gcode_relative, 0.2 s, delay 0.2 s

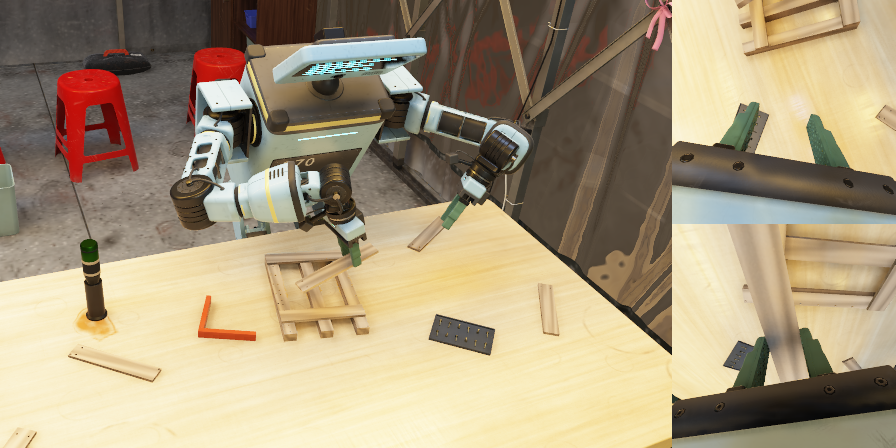R 508 -82 177, 1 29 -96, -100 -9 -3, 38. L 507 173 226, -1 -52 -86, -80 51 -30, 58. Base. Camera 1722 -780 1150, -74 40 -54, 42 90 9

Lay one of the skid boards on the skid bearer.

T1 G91 G1 X17.5 Y-10.6 Z-36.3 A-3.1 B0.2 C-5.8 S0.0
T2 G91 G1 X17.5 Y41.0 Z-16.9 A9.3 B-1.3 C-12.5 S57.7
